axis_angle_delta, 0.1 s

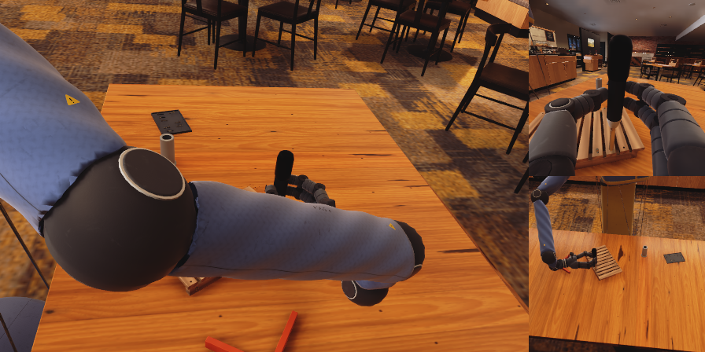R 701 -410 177, 2 100 1, 100 -2 0, 23, tips 0 -24 176, 15 21 177, -15 21 178. Base. Camera 274 -962 708, 46 67 -58, 86 -50 10

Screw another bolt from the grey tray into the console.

position: 0.0 0.0 -0.2; rotation: -0.93 0.36 0.07 0.2; gripper: 0.8; thumb: 0.0 2.1 -0.9; index: 0.0 -1.5 -0.5; middle: 0.0 -1.9 -0.7
base: 0.0 0.0 0.0
